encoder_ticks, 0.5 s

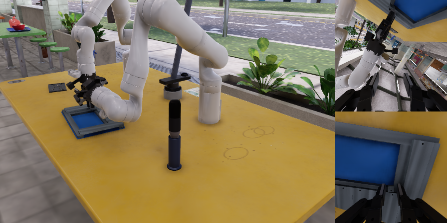R joints 51 41 25 103 -26 41 -12, 442 -59 53, 1 1 -100, 1 -100 -1, 25. L joints -17 62 -11 100 -75 85 -50, 522 103 190, 1 -100 0, 87 1 -50, 54. Camera 914 1144 536, -56 -73 -39, -79 61 0
2630,2520,2330,3215,1756,2515,1916,25,1853,2755,1924,3188,1189,3012,1483,54

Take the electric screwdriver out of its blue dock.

2641,2503,2346,3209,1763,2541,1909,25,1853,2755,1924,3188,1189,3012,1483,54
